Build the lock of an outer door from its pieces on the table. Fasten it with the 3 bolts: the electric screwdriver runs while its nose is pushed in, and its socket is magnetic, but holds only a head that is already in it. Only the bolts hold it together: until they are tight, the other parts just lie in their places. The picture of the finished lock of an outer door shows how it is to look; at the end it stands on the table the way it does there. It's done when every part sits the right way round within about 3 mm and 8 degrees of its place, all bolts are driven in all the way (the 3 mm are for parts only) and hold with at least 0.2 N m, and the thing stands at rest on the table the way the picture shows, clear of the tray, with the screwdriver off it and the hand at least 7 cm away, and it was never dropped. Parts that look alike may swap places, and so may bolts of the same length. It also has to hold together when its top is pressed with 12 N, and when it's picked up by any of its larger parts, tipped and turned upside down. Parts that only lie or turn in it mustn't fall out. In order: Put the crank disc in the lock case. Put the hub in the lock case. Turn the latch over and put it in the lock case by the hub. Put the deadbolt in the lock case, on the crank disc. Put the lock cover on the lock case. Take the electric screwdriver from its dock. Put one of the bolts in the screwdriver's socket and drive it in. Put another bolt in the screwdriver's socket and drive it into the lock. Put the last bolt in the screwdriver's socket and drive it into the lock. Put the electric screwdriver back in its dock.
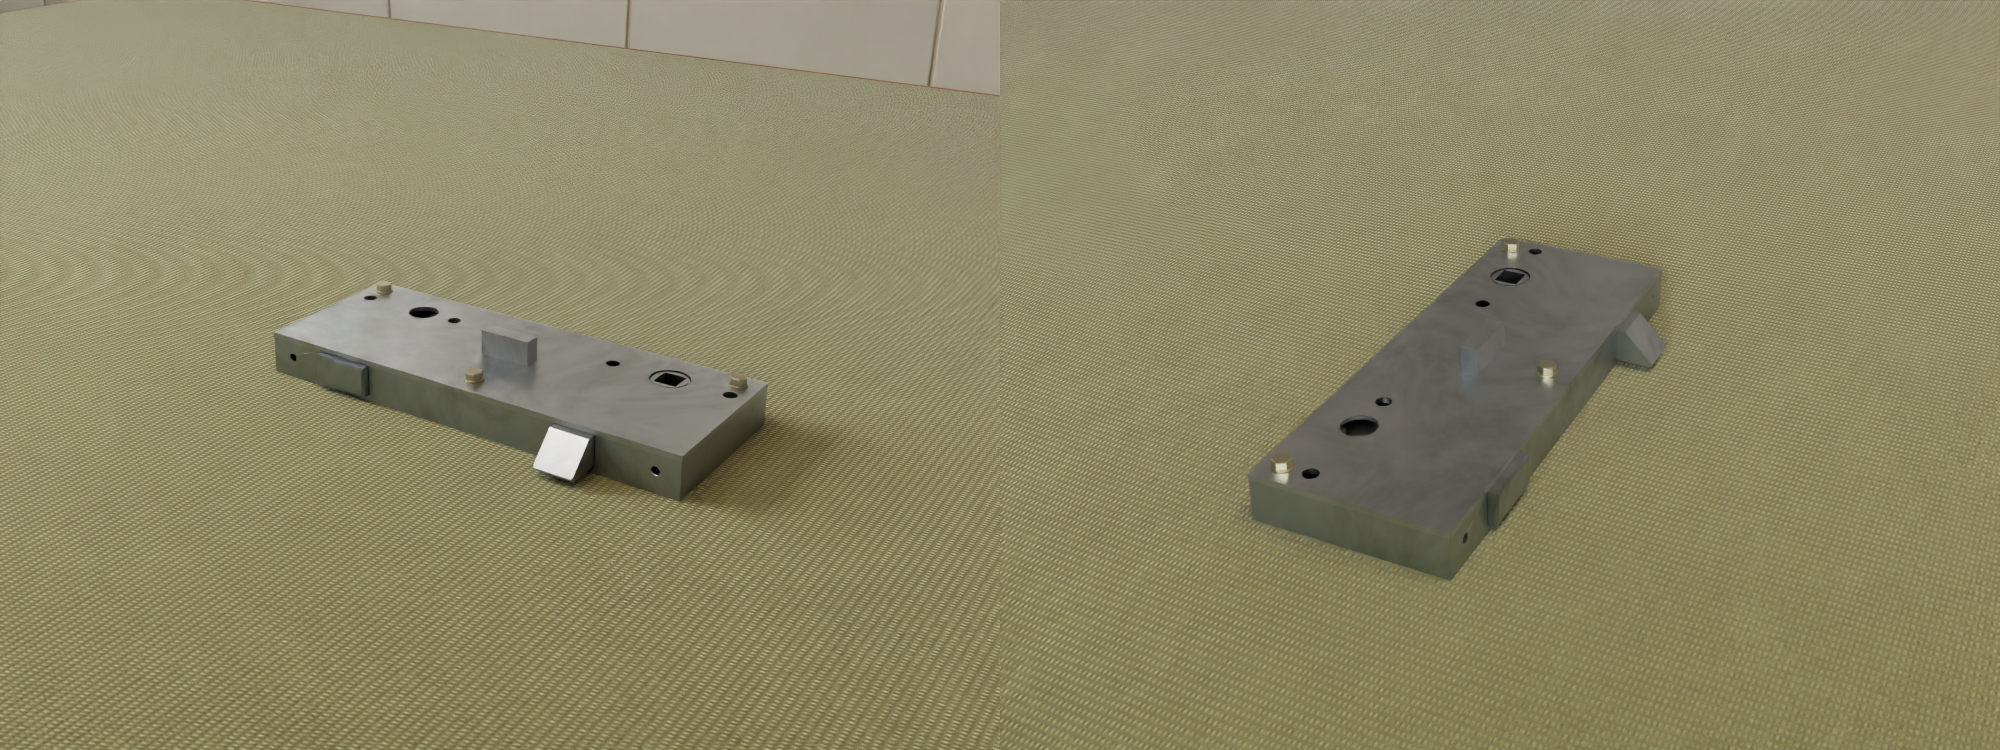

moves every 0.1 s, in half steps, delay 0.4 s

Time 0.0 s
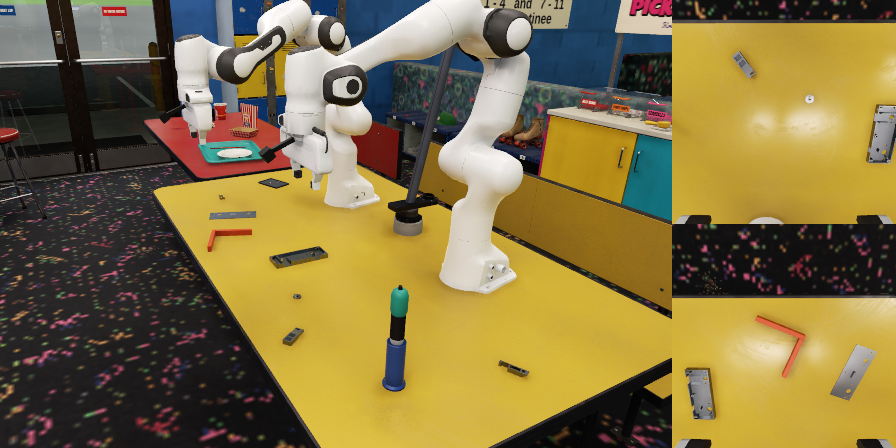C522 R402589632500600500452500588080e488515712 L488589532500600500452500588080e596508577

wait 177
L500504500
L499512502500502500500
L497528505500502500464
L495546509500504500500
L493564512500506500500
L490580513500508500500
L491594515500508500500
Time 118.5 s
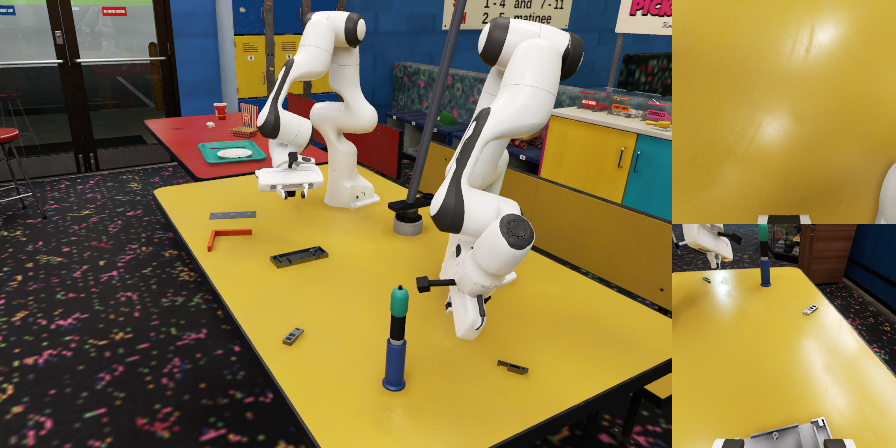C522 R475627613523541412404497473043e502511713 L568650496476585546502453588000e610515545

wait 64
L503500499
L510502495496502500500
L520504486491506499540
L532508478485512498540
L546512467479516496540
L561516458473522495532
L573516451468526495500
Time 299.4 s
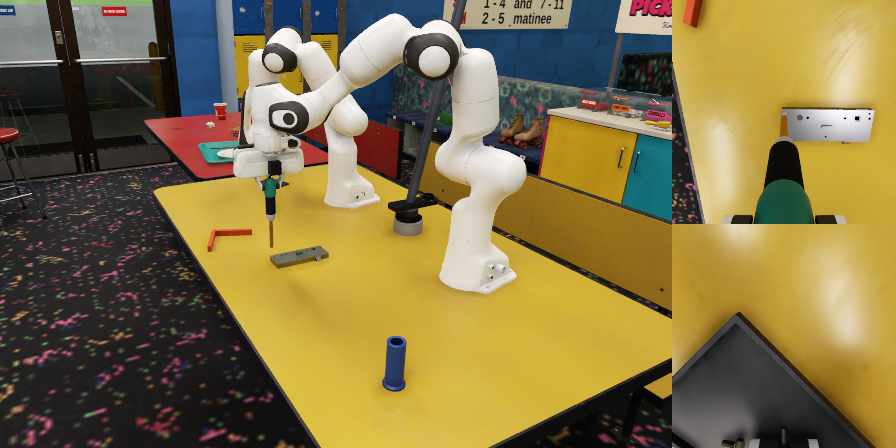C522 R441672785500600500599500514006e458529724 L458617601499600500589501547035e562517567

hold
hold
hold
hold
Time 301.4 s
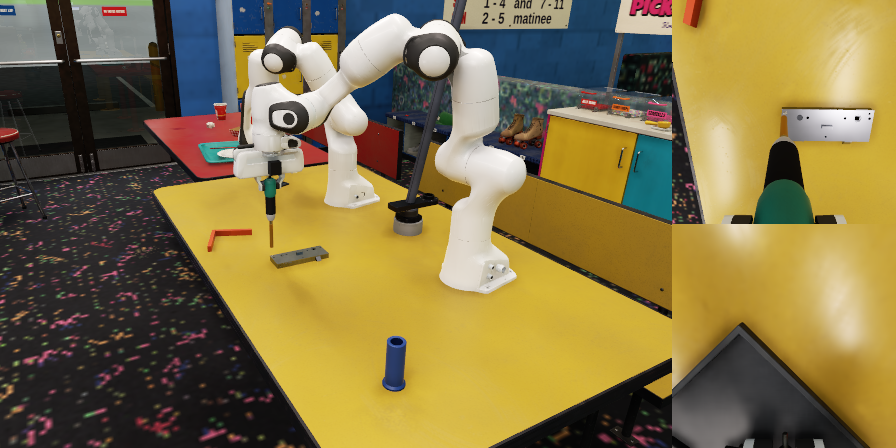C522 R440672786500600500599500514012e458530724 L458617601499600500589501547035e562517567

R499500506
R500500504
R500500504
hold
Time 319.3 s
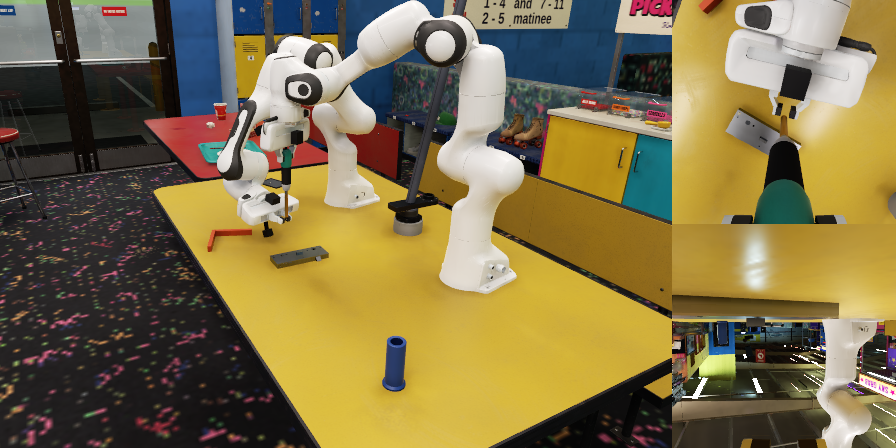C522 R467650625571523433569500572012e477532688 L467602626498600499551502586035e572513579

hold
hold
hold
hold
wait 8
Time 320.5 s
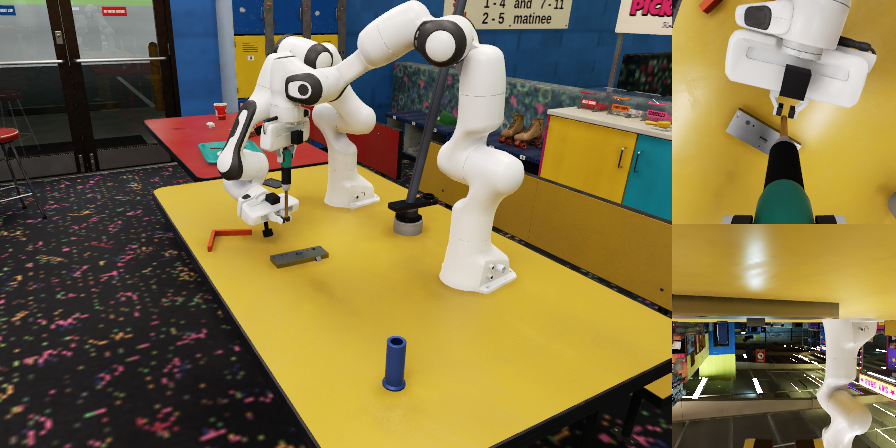C522 R467650625571523433569500572012e477532688 L467602626498600499551502586035e572513579

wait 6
R499500502 L500496500
R495498504 L500494500
R488496512 L503492499500502500500
R480492518 L507492497500504500500
R473492528501500503500 L517496496500510500500
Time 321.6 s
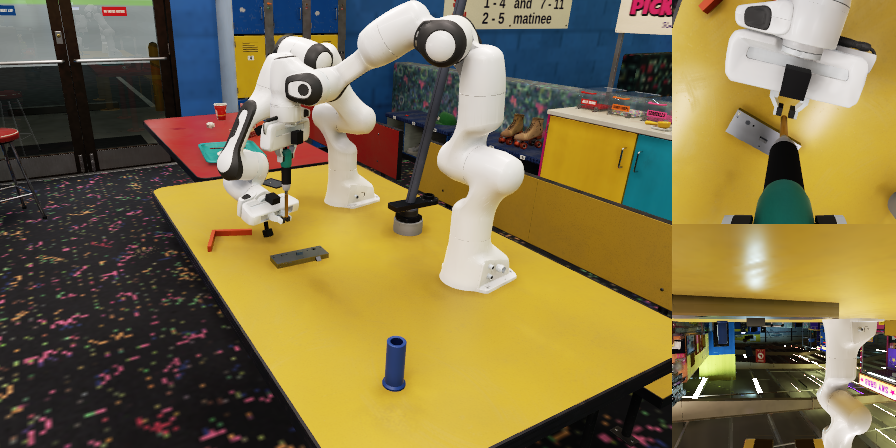C522 R467650625571523433569500572012e477532688 L467602626498600499551502586035e572513579

R469492542500500507500 L530506493500518500500
R470494557501498510500e500486519 L546518491500528500500
R473498570502496515500 L561532486498538499500
R478502582504496521505 L570540482498542499500
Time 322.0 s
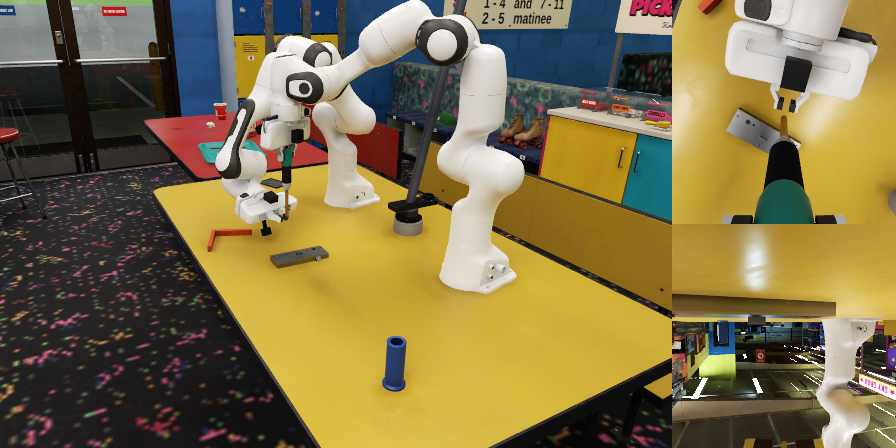C522 R465649628570523433569500572012e477531689 L468601626498600499552502585035e574512580

R480506591505494526500 L570542482498540499500
R484508596506492529500 L559542484500534500500
R485508597506492529500 L544540489500526500500
R484508598506492529500 L529536494498518499500
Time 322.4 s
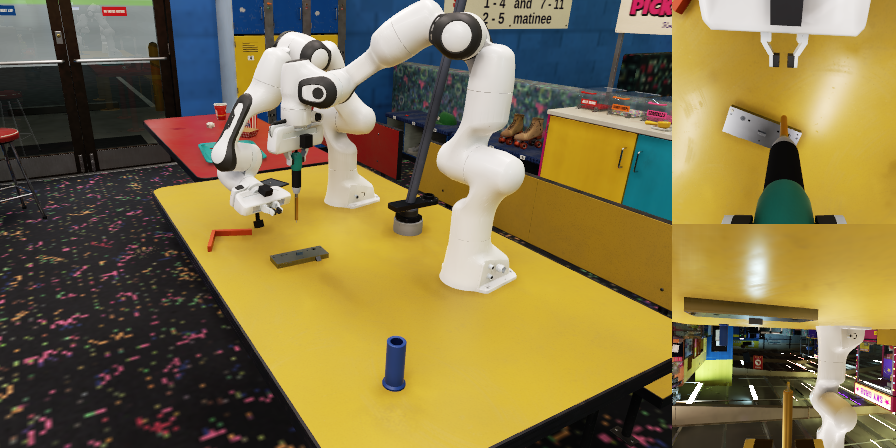C522 R458648641569531434568506573012e477527696 L479606623499600500572501570035e587510588

R484508598508490529500 L515528498
R484506598508488529500 L506520499
R484506598508488529500 L500512500
R483508600508488529500 L500508500
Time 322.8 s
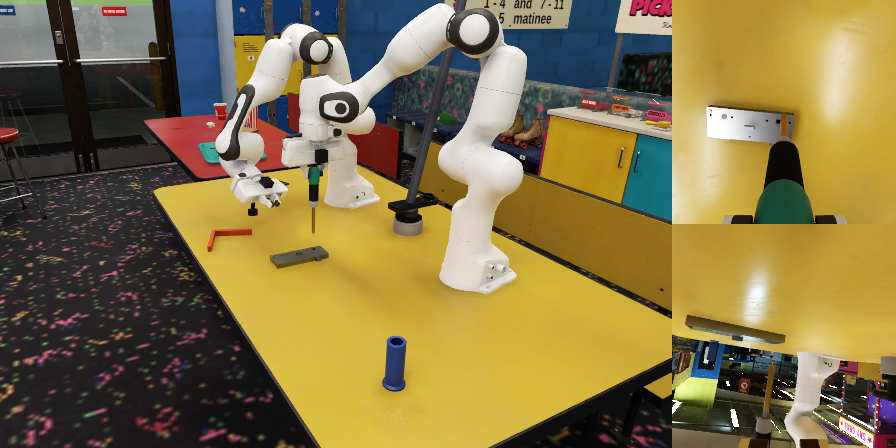C522 R454650662564546438562517577017e480521705 L490615620498600500586501551035e593510591

R486510599510488530500
R484510598510486530500
R484508598509486527500 L500498500500502500500
R483508600510486525500
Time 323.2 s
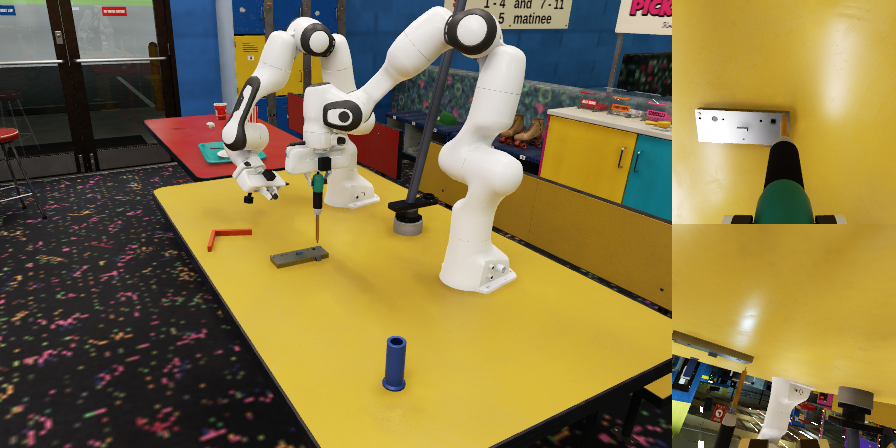C522 R451651680558560444553525581017e482517713 L492619620499600499587501549035e591510590

R483510600512486526500
R483510600512484526500
R483508600512484526500
R483506600512484526500
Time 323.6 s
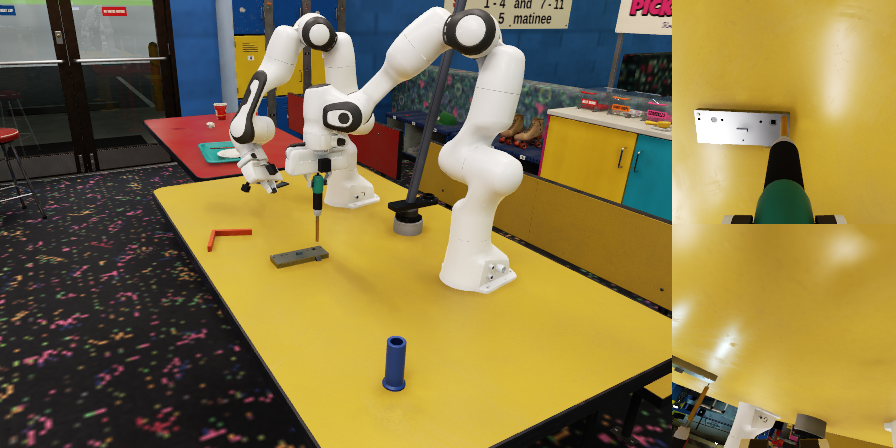C522 R448653701549574453539530587017e486513723 L492620620499600500587501549035e591510590

R483506600513484524500
R480506601513484524500
R482508602514484523500
R482508602514484523500
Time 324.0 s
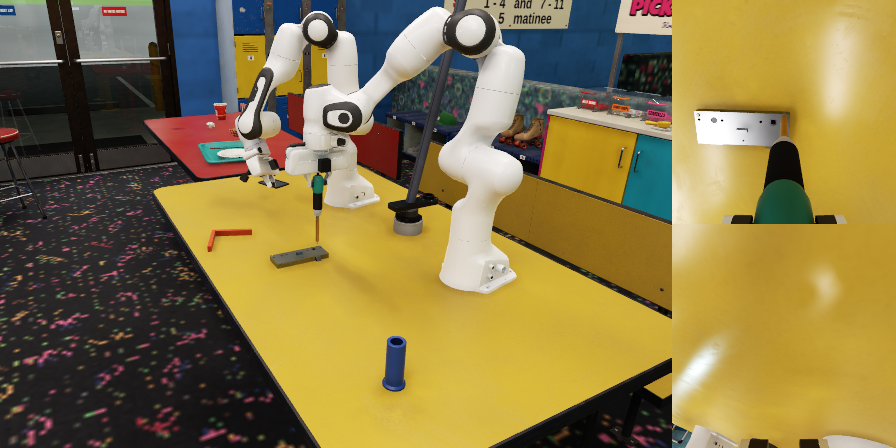C522 R445655722538585464524529593017e489512731 L492620620499600500587501549035e591510590

R482510602516482524500
R481508603517482522500e472508488
R482508602518482520500
R482508599518484520500
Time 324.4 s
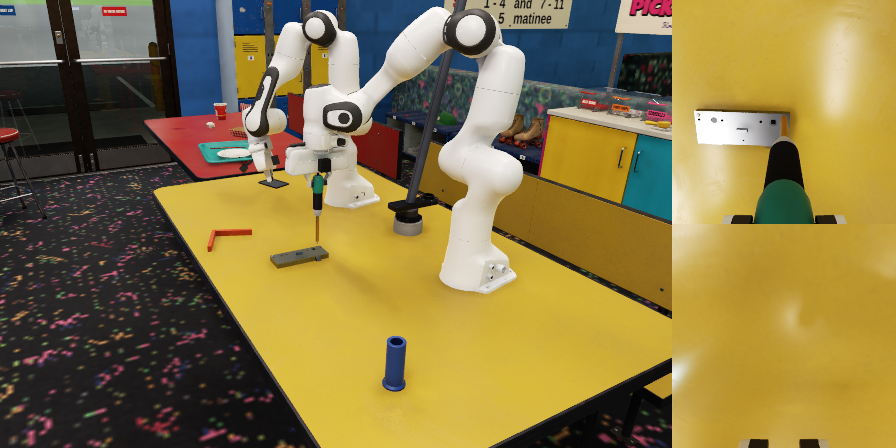C522 R441656744526593475508524597017e491511737 L492620620499600500587501549035e591510590

R484512591516484519500
R484516579514486516500
R490524562512490512500
R493528542509494508500
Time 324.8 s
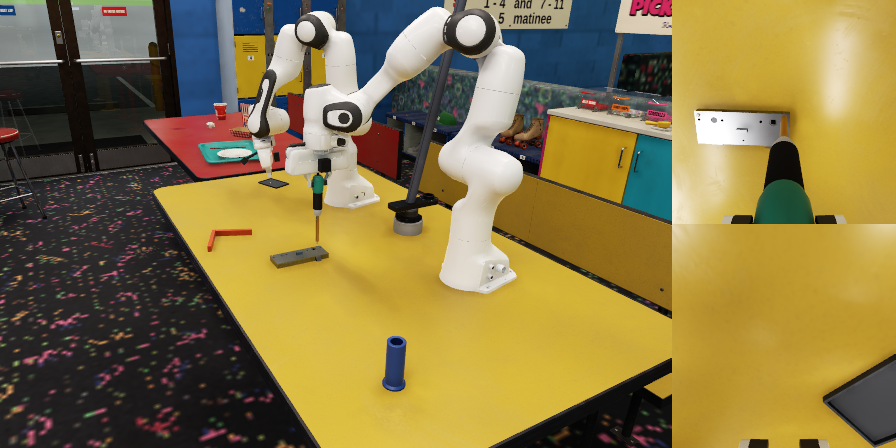C522 R437658768511599489489512599017e484513735 L492620620499600500587501549035e591510590

R497528524506496506500
R498524511
R500518504
R500512500
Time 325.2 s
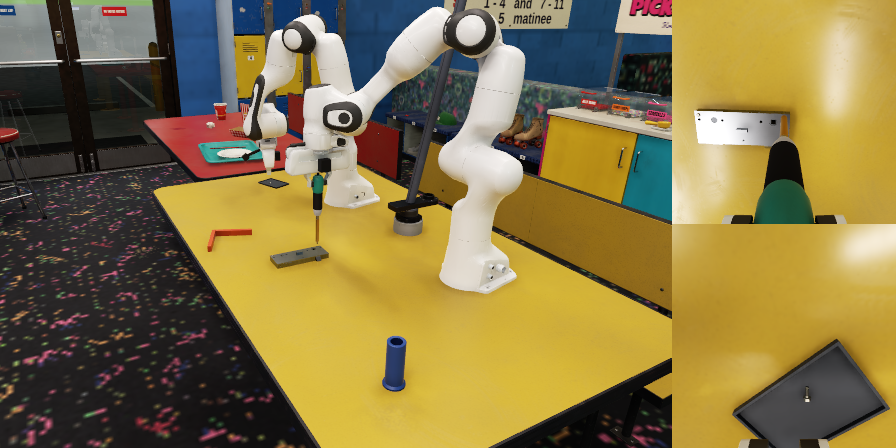C522 R434661783502600498479503598017e473518735 L492620620499600500587501549035e591510590

hold
hold
hold
hold
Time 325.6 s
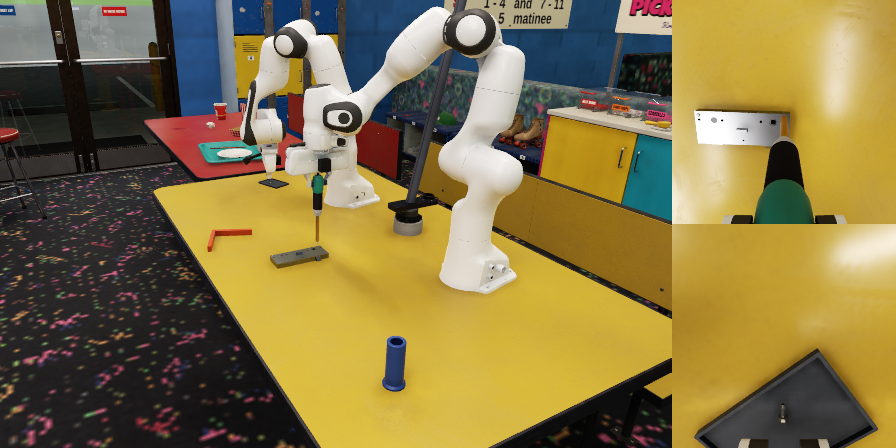C522 R434666785500600499478500598017e469521737 L492620620499600500587501549035e591510590

hold
hold
hold
hold
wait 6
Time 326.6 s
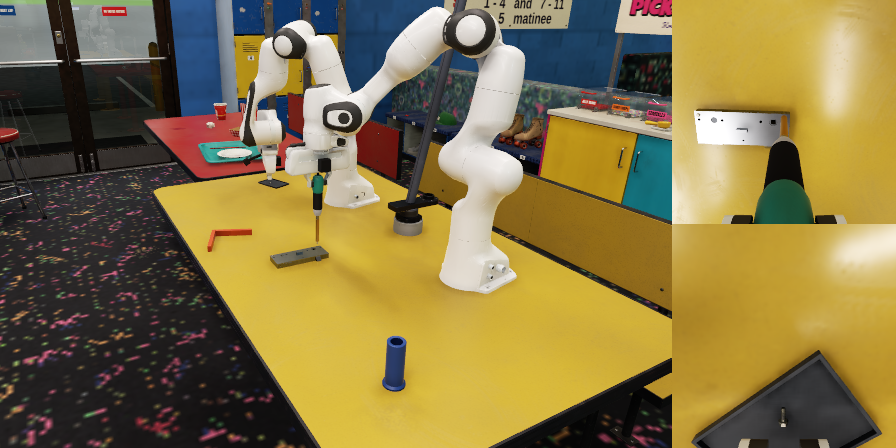C522 R434666785500600500478500598017e468521737 L492620620499600500587501549035e591510590

hold
hold
hold
hold
hold
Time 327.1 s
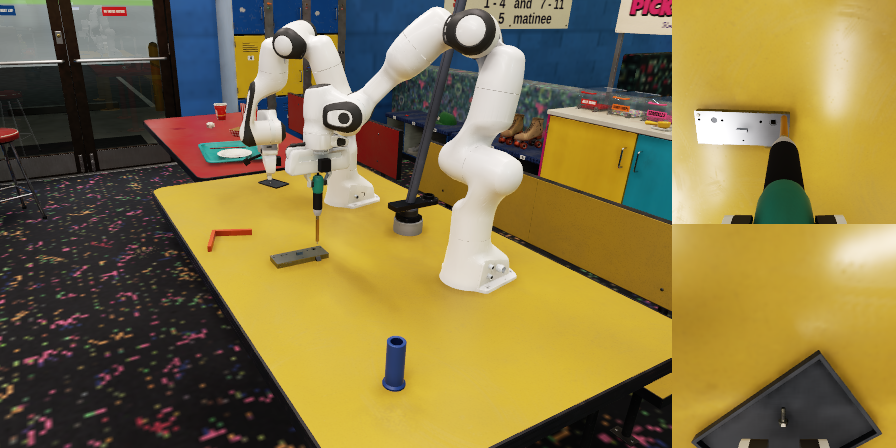C522 R434666785500600500478500598017e468521737 L492620620499600500587501549035e591510590

hold
hold
hold
hold
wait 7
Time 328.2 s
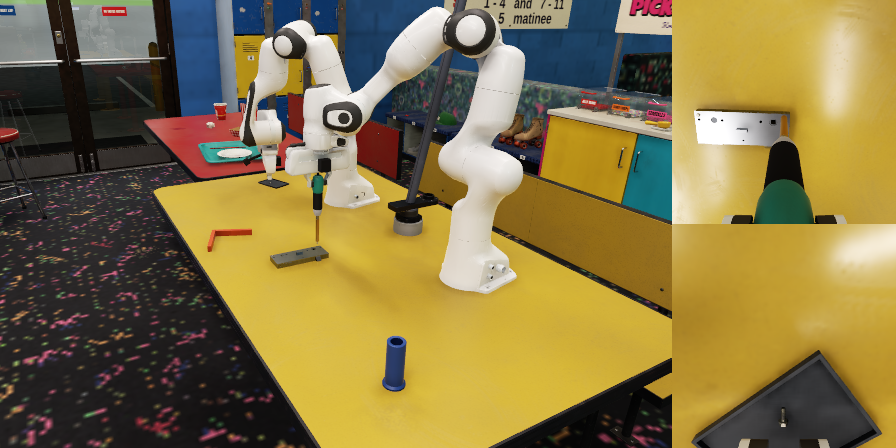C522 R434666785500600500478500598017e468521737 L492620620499600500587501549035e591510590

hold
hold
hold
hold
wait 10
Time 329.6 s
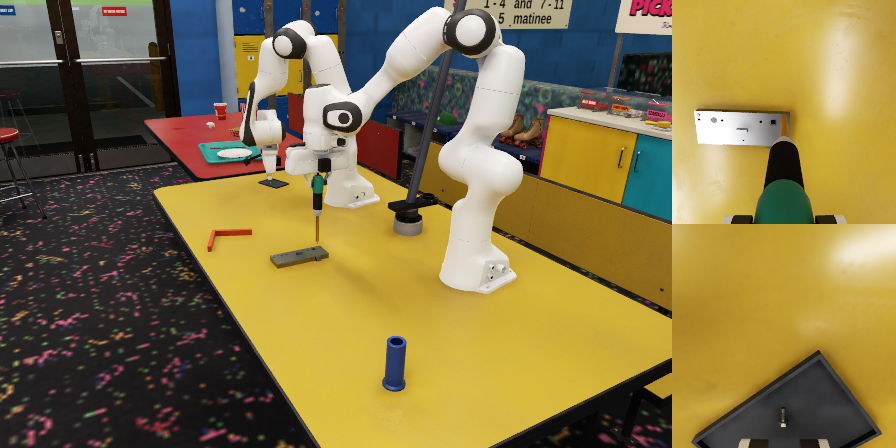C522 R434666785500600500478500598017e468521737 L492620620499600500587501549035e591510590

hold
L503500499
L505504496
L505504496
L504504498
L503500499
L503500499
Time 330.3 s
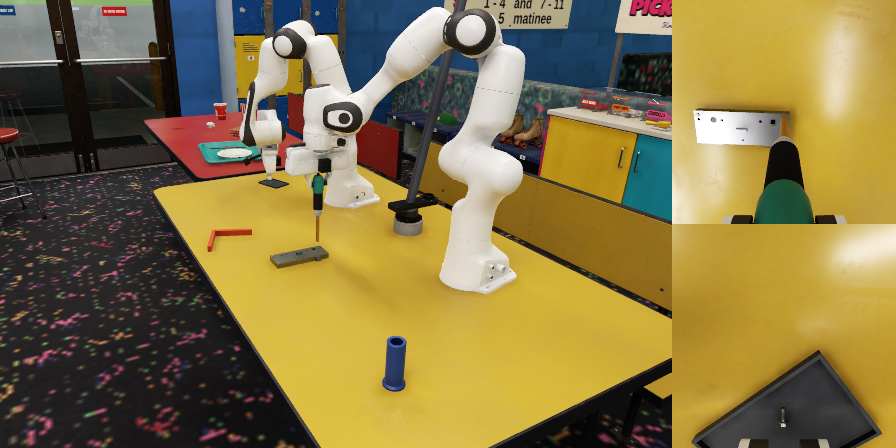C522 R434666785500600500478500598017e468521737 L492620620499600500587501549035e591510590

hold
hold
hold
hold
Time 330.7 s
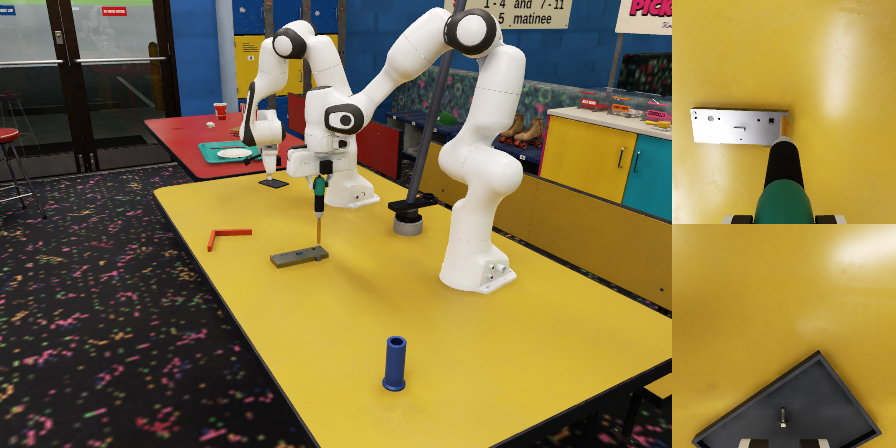C522 R434666785500600500478500598017e468521737 L493621619499600500587501549035e591510590

L498498499
hold
L498498499
hold
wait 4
